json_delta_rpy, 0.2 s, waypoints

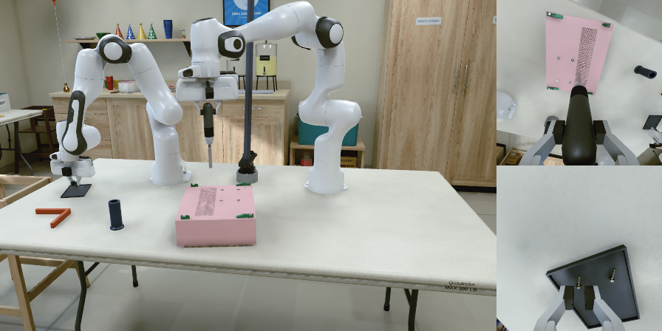R 209 -744 28, 0 0 -100, 8 100 0, 12. L 478 -41 404, 2 2 -100, 35 -94 -1, 32. Camera 1748 316 617, -94 -17 -29, -17 99 -1

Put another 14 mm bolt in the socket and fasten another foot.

{"right": {"position": {"x": -6.3, "y": 1.2, "z": 4.9}, "rotation": {"roll": 0.0, "pitch": -0.1, "yaw": -8.0}, "grip": 0.13}, "left": {"position": {"x": -0.6, "y": 0.2, "z": 1.3}, "grip": 0.00}}
